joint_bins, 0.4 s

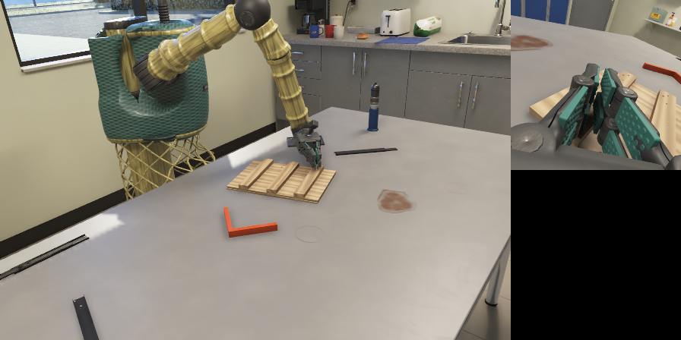R joints 120 17 13 111 62 96 163, 727 -449 819, 30 -94 -12, -95 -31 0, 6. Torso joints 525. Base. Camera 831 -1718 1374, -22 88 -42, 98 21 -6

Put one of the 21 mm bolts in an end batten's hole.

128 128 128 128 128 128 128 29 128 128 128 128
